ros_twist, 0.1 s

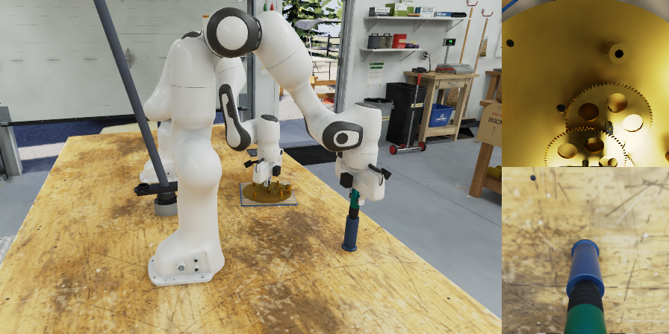R 531 -432 179, 0 0 -100, -1 -100 0, 30. L 417 20 52, 0 2 -100, 74 68 1, 3. Camera -75 -1236 654, 29 88 -37, 95 -32 0

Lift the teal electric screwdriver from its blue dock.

right_twist: {linear: {x: 0.000, y: 0.000, z: 0.000}, angular: {x: 0.00, y: 0.00, z: 0.00}}
right_gripper: {position: 0.001}
left_twist: {linear: {x: 0.000, y: 0.000, z: 0.000}, angular: {x: 0.00, y: 0.00, z: 0.00}}
left_gripper: {position: 0.019}
